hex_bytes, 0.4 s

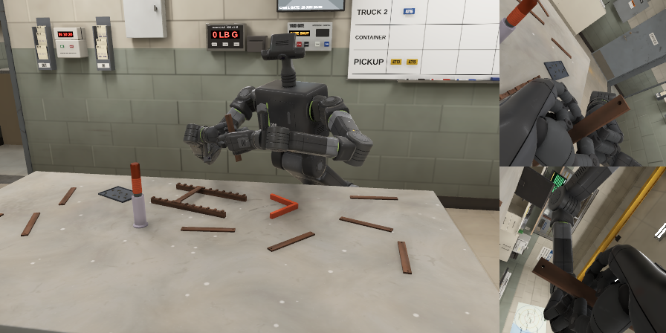R -53 380 1429, 32 1 -95, 92 -24 31, 7, tips 18 31 106, 18 62 108, 7 45 63, -10 43 56, -22 41 51. L -65 348 1441, -23 4 97, 94 -25 23, 18, tips 17 -24 106, 17 -70 107, 6 -44 72, -10 -39 62, -22 -40 57. Base. Camera 618, 0 31 95, 100 1 0

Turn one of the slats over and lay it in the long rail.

7FB7FD772800800800FFF8008008008008008008008008008008008008008008007EA803641800800800CF98008008008008008008007FD8118017F4812800800800800800800
